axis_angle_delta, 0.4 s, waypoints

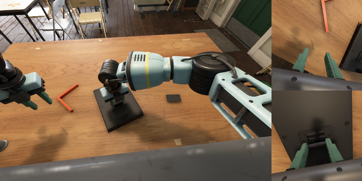R 477 52 57, 0 0 -100, 37 -93 0, 44. L 427 320 183, 0 0 -100, 36 -93 0, 40. Base. Head -6 54. Camera 179 -8 560, 58 -6 -81, -10 -99 0

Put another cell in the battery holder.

right position: -0.1 -0.2 -1.0; rotation: 0.01 0.02 -1.00 0.6; gripper: 3.4
base: 0.0 0.0 0.0
